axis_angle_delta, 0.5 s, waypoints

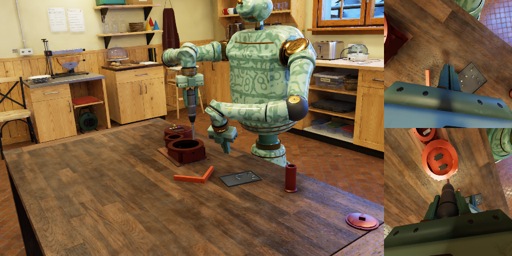R 439 -27 285, -1 0 -100, -94 33 1, 36. L 380 138 96, -36 -19 -92, -39 92 -3, 2. Base. Camera 1233 1223 615, -51 -81 -29, -83 55 -6

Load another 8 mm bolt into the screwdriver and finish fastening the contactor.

right position: -1.1 2.8 1.2; rotation: 0.26 0.96 -0.11 0.5; gripper: 2.6
left position: 0.2 -2.8 0.7; rotation: -0.37 0.43 0.83 42.5; gripper: 0.0
base: 0.0 0.0 0.0
